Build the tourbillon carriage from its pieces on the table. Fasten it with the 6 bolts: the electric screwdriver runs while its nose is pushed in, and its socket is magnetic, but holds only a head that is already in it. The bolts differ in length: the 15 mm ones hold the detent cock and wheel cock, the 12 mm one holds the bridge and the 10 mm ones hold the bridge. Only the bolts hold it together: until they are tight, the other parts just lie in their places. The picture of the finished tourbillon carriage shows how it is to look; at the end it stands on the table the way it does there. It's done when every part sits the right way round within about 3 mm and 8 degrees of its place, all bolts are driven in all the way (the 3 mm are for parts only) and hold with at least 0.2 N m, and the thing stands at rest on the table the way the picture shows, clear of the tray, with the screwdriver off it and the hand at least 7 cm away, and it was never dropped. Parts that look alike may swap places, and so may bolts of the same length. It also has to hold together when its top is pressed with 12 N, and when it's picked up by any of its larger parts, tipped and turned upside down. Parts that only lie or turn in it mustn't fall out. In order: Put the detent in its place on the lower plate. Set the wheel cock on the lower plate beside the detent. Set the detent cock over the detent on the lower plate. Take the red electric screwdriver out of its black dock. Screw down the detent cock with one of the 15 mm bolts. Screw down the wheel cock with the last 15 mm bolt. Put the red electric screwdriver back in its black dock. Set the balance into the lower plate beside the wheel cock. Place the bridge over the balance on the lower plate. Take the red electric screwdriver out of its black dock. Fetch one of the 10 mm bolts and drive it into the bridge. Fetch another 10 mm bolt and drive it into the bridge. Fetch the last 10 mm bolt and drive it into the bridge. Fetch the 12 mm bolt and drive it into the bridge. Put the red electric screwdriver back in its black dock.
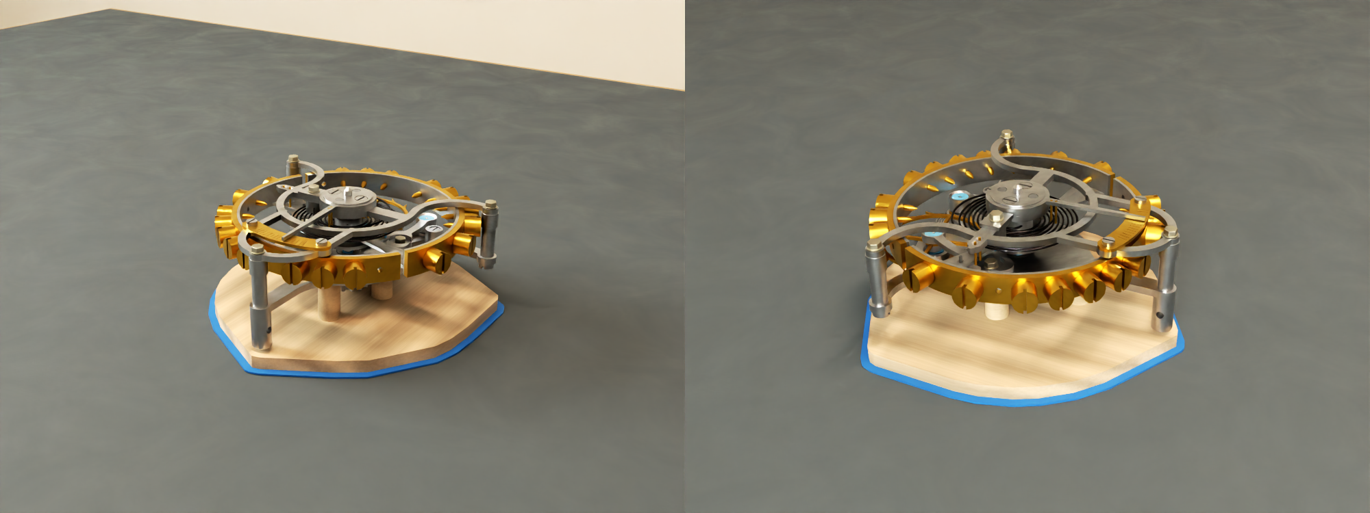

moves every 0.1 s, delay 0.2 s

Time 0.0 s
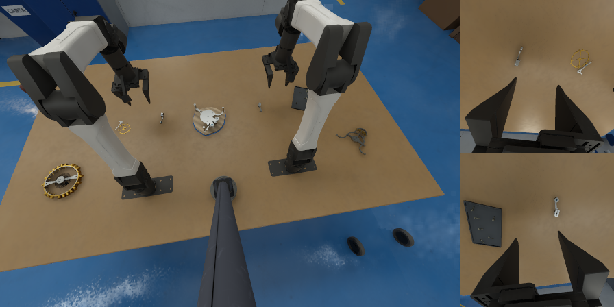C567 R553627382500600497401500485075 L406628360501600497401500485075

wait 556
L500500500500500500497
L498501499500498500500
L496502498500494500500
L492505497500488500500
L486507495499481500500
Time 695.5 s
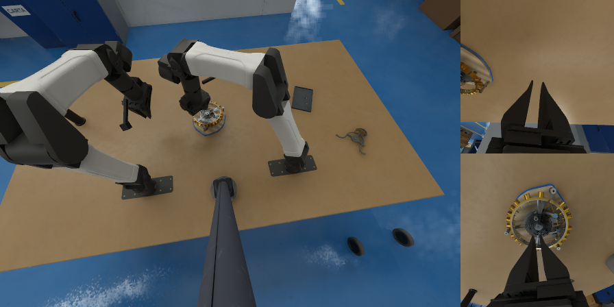C567 R477631359500600500578500437010 L418630344509598515401507516017

R511497510501504501500
R521498520500509501500
R532499531500513501500
R540499539500517501500
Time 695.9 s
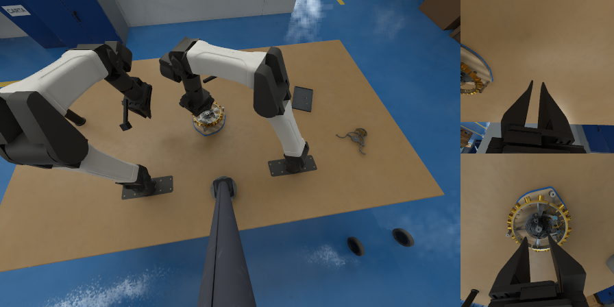C567 R480631362500600500575500434038 L418630344509598515401507516017

R546499541500519501500
R550499539500520501500
R553499537500521501500
R555499534500521501500
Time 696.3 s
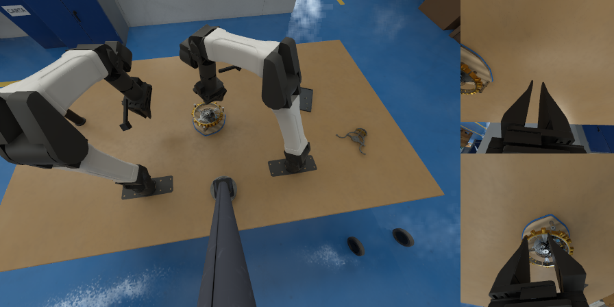C567 R495631376499600500559500419038 L418630344509598515401507516017

R558500532501521501500
R560500529501521500500
R562501525500521501500
R562501521500521501500
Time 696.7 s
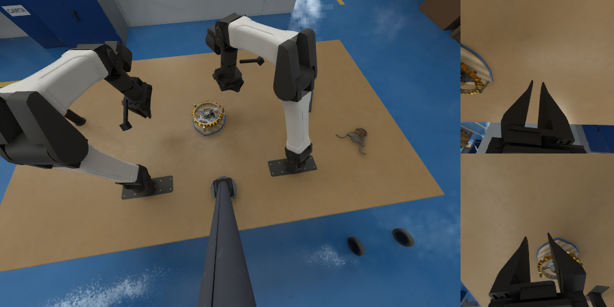C567 R515632388499600501537501407038 L418630344509598515401507516017

R563501517500522501500
R563500513500522501500
R565500509501522501500
R566500504501522501500
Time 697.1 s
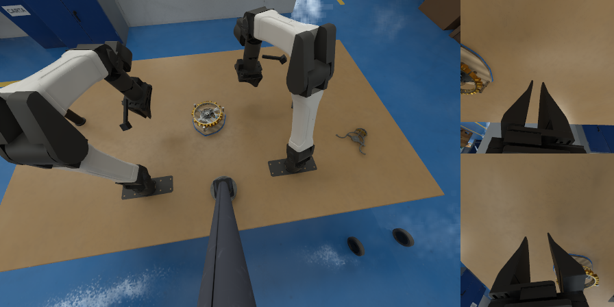C567 R537632394499600501512501401038 L418630344509598515401507516017

R566501501500522501500
R565501497500522501500
R565501494500522501500
R565501490501523501500
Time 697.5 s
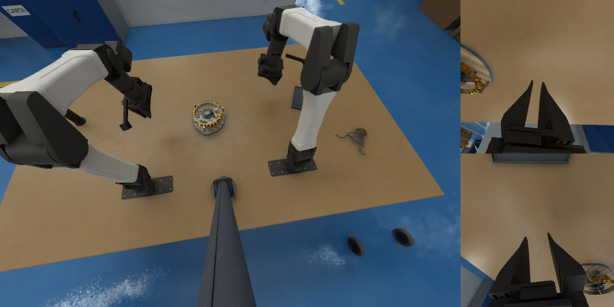C567 R559633396499600502486502401038 L418630344509598515401507516017

R565502486501523501500
R563502481501523501500
R562501476500523501500
R560502472501523501500
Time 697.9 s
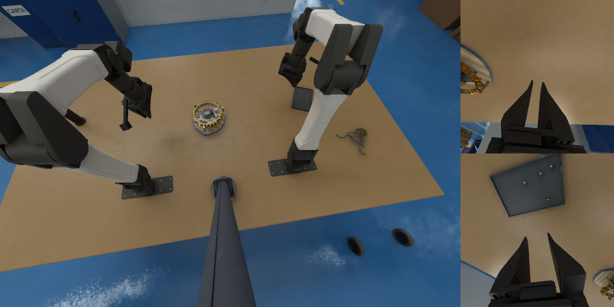C567 R582634391500600503460503409038 L418630344509598515401507516017

R558503469501524501500
R556505465501524501500
R555505461501524502500
R551505457501524502500
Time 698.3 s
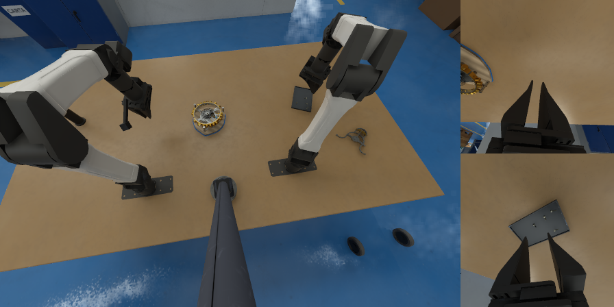C567 R603635381501600504436503424038 L418630344509598515401507516017

R548504453501525501500
R543503450501525501500
R539503448501525501500
R536504445501525501500
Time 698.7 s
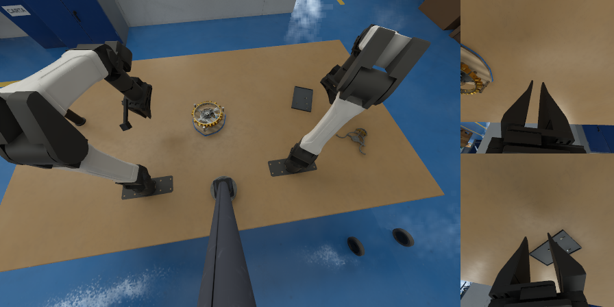C567 R620637366501600504416503446038 L418630344509598515401507516017

R532505443501525501500
R528506442501525500500
R523506445501525500500
R517509452501522501500
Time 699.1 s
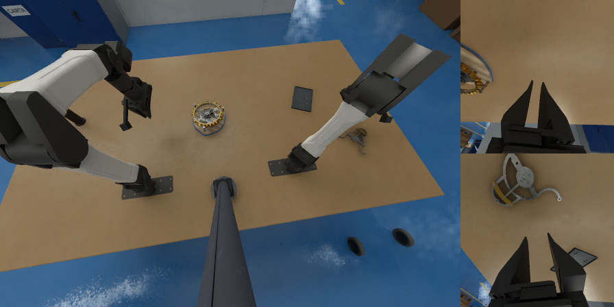C567 R632638347503600504404504473038 L418630344509598515401507516017

R513513461501518501500
R508517473501512500500
R505519485501507500500
R502517494
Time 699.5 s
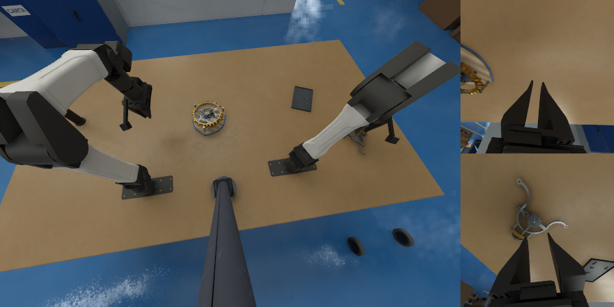C567 R637642332504600504400504495038 L418630344509598515401507516017

R501513499
hold
R500505500
hold
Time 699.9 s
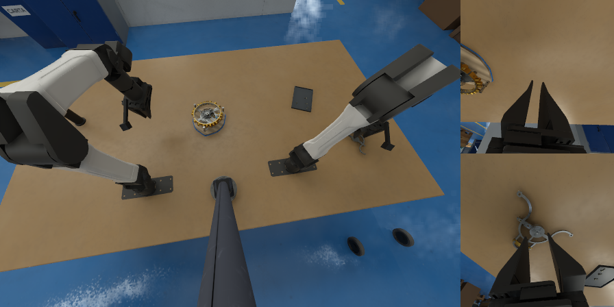C567 R638646331504600505400504498038 L418630344509598515401507516017

hold
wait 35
R499505500
R499508500500501502500
R499511501501501502500
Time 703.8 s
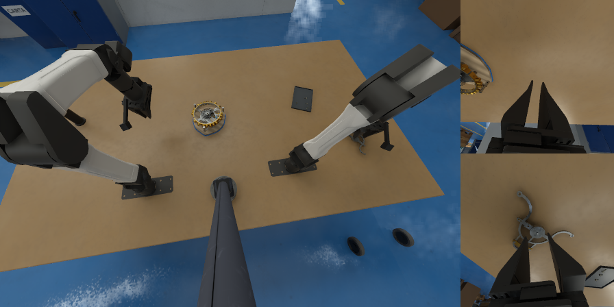C567 R638647331504600505400504498038 L418630344509598515401507516017

R499514501501501502500
R499513501
R500510502
hold
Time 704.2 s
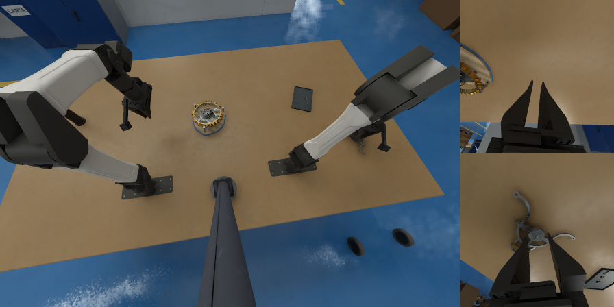C567 R638651331502600505400502498038 L418630344509598515401507516017

hold
hold
R498503500500500501462
hold
hold
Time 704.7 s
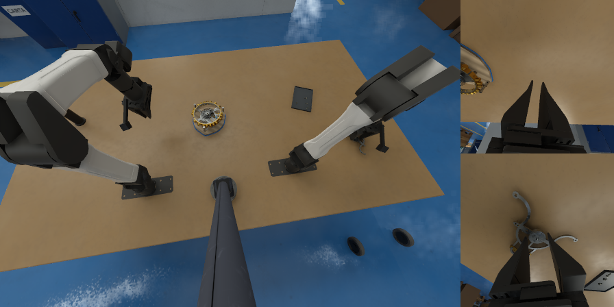C567 R639651332503600505400503498037 L418630344509598515401507516017

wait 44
R499500500
R499496500
R499489503
R499482507500499500500
R498477517501496499500
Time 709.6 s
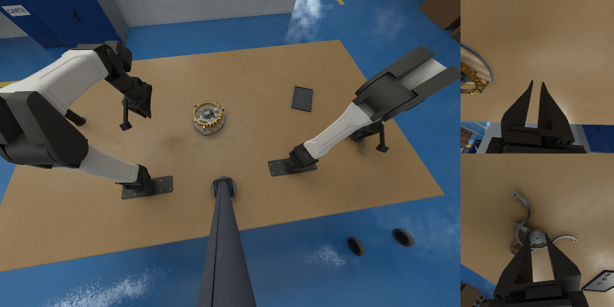C567 R638651331502600505400502498030 L418630344509598515401507516017

R493476529502492499500
R488478542502488499500
R483481551502485499500
R477484557502483499500
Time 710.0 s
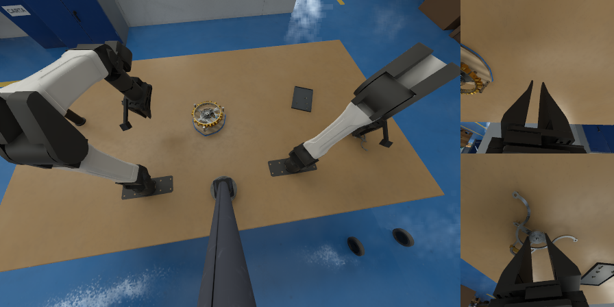C567 R636645337500600505400501492030 L418630344509598515401507516017

R471488558502482499500
R464491557501482500500
R459493553501483500500
R455493551501483501500
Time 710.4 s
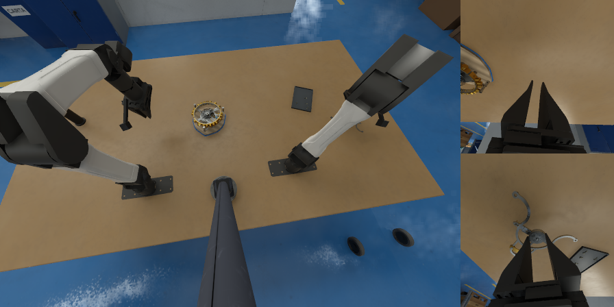C567 R628640357500600507404502472030 L418630344509598515401507516017

R453492548501483501500
R451491546501483500500
R449491543501483500500
R446491539501483500500
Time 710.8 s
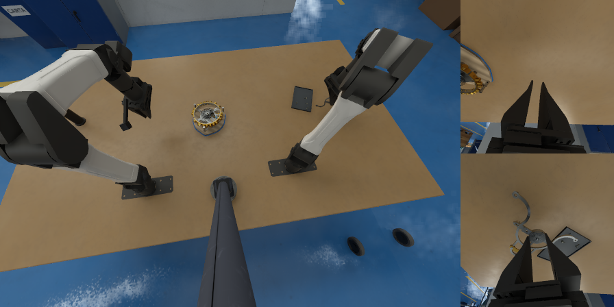C567 R613638374497600507412501453030 L418630344509598515401507516017

R443491535501483501500
R439491530501483501500
R437491526501483501500
R436491522501484500500
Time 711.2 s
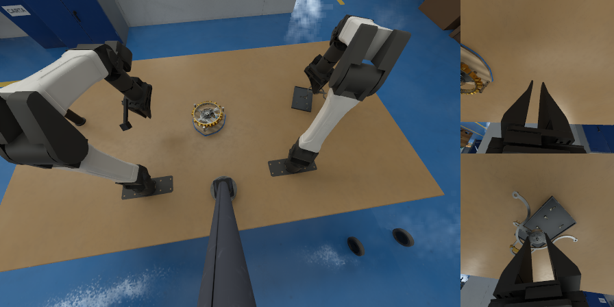C567 R594636387495600507424501435030 L418630344509598515401507516017

R435491519501484500500
R434493515501484501500
R434494511501484501500
R433494506501484501500
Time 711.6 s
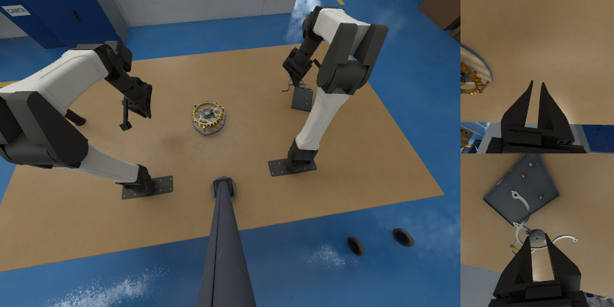C567 R572634395492599507438500421030 L418630344509598515401507516017

R433493502500484500500
R432492498500484500500
R432492494500485501500
R433493489501485501500
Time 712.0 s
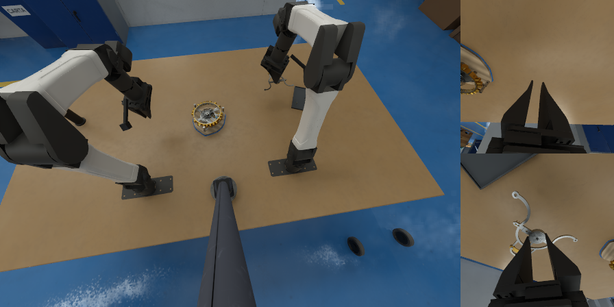C567 R549632397490599505455500411030 L418630344509598515401507516017

R434494485501485501500
R434495481500484501500
R435496478500484501500
R437496474500485501500
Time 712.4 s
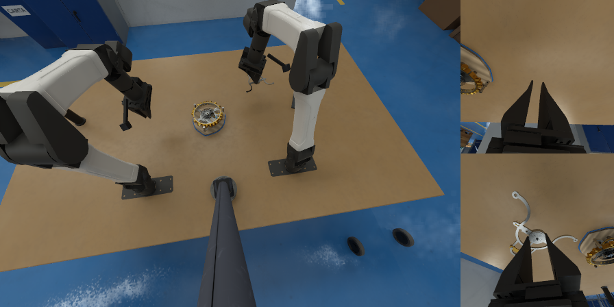C567 R526630393488599503472499404030 L418630344509598515401507516017

R440496469500485501500
R442496465500485501500
R444496462500485501500
R446496459500485501500
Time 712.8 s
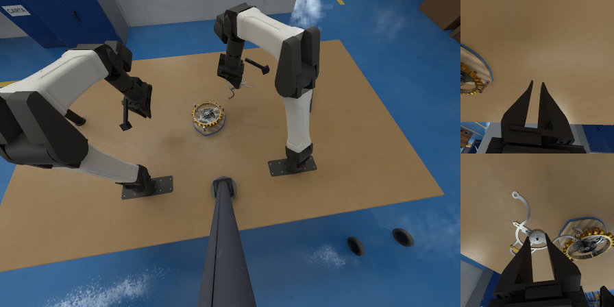C567 R505629384487599500491499400030 L418630344509598515401507516017

R449496456500485501500
R455498457500486501500
R461500460499488500500
R471505468499491500500
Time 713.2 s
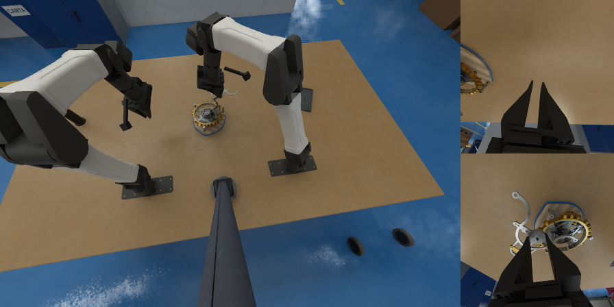C567 R487629370486599497509498400030 L418630344509598515401507516017

R480510478499494500500
R488512488500496500500
R495513495
R498511497
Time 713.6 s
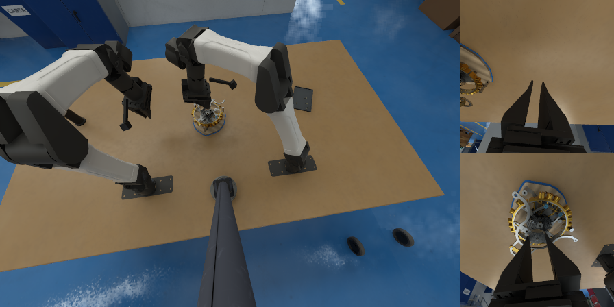C567 R478630360486599495520498402030 L418630344509598515401507516017

hold
hold
hold
hold
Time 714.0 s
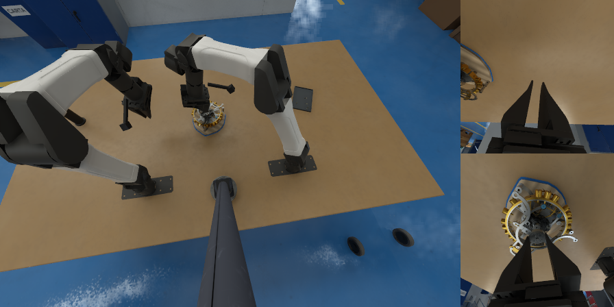C567 R477633359487599494521497402030 L418630344509598515401507516017

hold
hold
hold
hold
hold
hold
hold
hold
hold
hold
hold
hold
hold
hold
R499500501
hold
R499500500500500500500
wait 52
R499500500
R499502500
R499504501
R499506501500500499500
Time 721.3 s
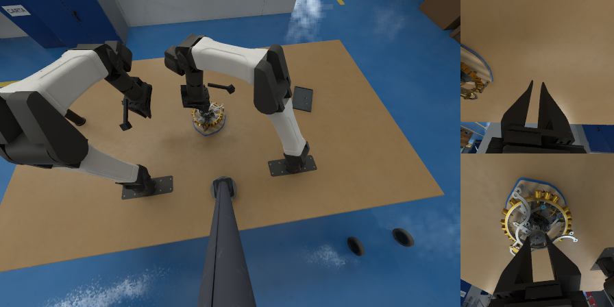C567 R477634358487599494521497402030 L418630344509598515401507516017

R499507500
R499507501
R499506501
R498503500501500501500
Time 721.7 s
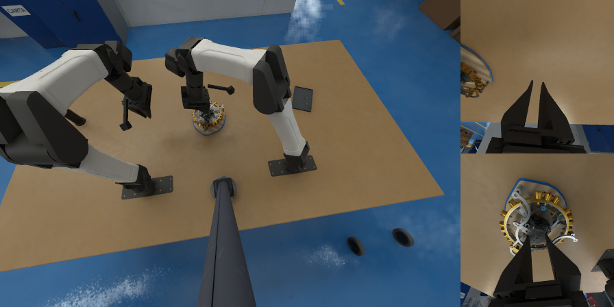C567 R477636358488599494521497402030 L418630344509598515401507516017

R499501500
R499500501
R499499500
hold
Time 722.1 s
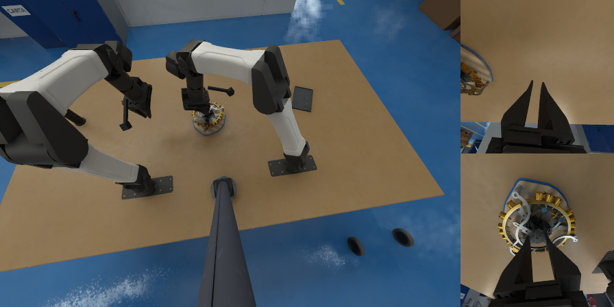C567 R477637358488599494521497402030 L418630344509598515401507516017

R499500501
R499500501
R499501500
hold
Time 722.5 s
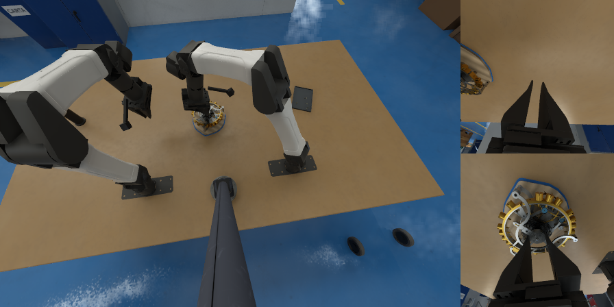C567 R477638359488599494521497402030 L418630344509598515401507516017

R499501500500501500500
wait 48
R500500500
hold
R500501498500500499500
R502501498
R504501498499501499500
R505501497499501498500
R505501496
R507501497498501497500
R508501497
hold
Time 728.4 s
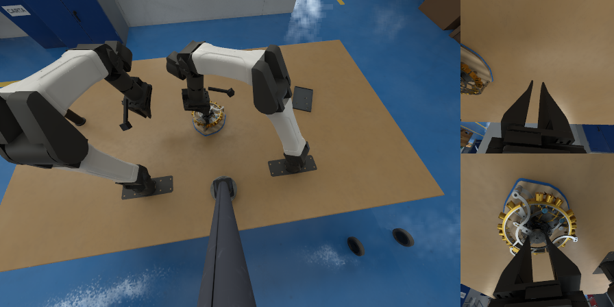C567 R477638359487599495520497402030 L418630344509598515401507516017

hold
R508501495
hold
R508501496
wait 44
R508501495
R508502495497500496500
R508503495
R507504494
R508504495497501496500
hold
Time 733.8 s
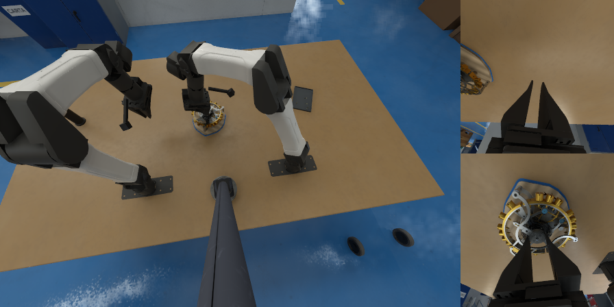C567 R477638359488599494521497402030 L418630344509598515401507516017

R508504494
hold
hold
hold
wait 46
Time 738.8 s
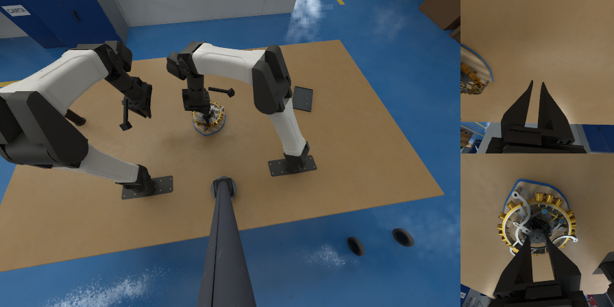C567 R477638358488599494521497402030 L418630344509598515401506516017

hold
R507504495
R503502497499500498500
R499500498500500500514
R500500500500500500508
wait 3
R500497499
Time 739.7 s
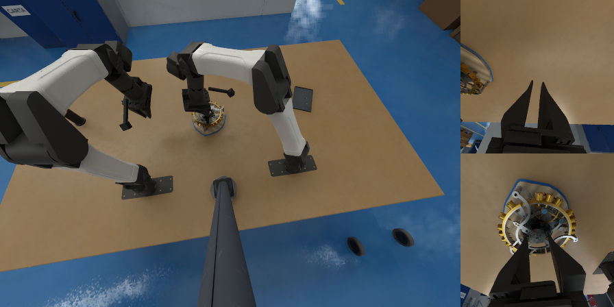C567 R477638358487599495521497402038 L418630344509598515401506516017

R500494500
R500488500
R500484500
R500483500
R500483499
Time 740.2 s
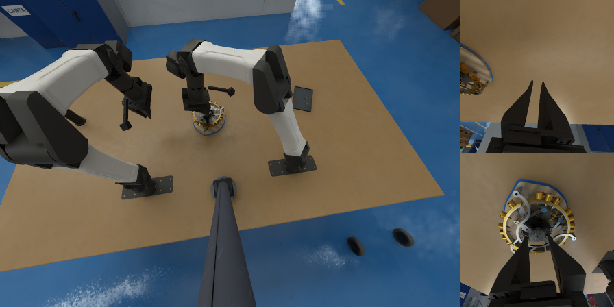C567 R477635358487599494521497402038 L418630344509598515401506516017

R500486500
R500490499
hold
hold
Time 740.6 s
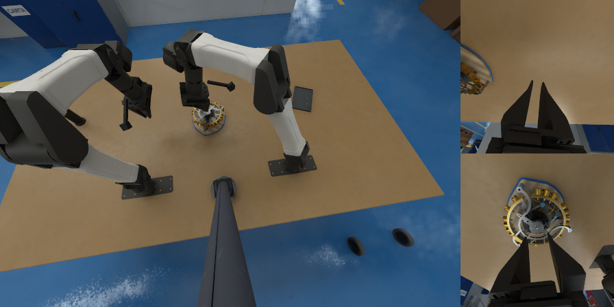C567 R477629358487599495521497402038 L418630344509598515401506516017

hold
hold
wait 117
L497498501501500500540
L493493501503498501540
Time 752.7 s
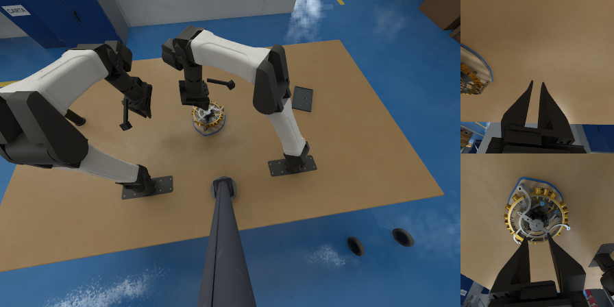C567 R477628358487599495521497402038 L418630344509598515401506516017

L485484499505493501539
L474472496508488502500
L464463494511483502500
L456459494514479503500
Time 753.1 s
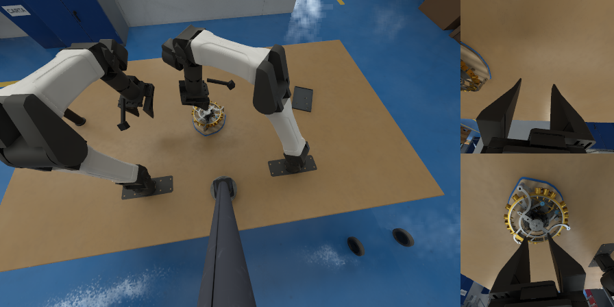C567 R477628358487599495521497402038 L413626344507598520401505509058

L449459496515476504500
L445462500515475505500
L442466504514475505500
L438470507514476506500
